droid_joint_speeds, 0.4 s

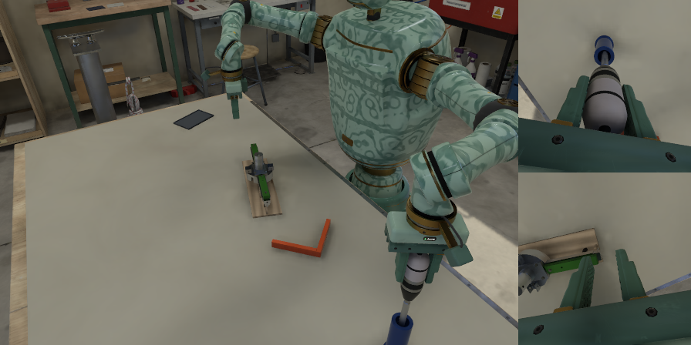R joints 121 46 -110 113 -108 95 54, 471 -202 183, 0 0 -100, -32 -95 0, 27. L joints 117 70 -98 55 -131 122 1, 494 623 236, 0 0 -100, 85 -53 0, 36. Torso joints 252. Base. Camera 908 929 779, -34 -75 -57, -90 44 -5

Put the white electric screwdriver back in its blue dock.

[0.00, 0.00, 0.00, 0.00, 0.00, 0.00, 0.00, 0.76, -0.38, 0.07, 0.12, 0.10, 0.24, -0.40, 0.26, 0.99, 0.000, 0.000, 0.000, 0.000]
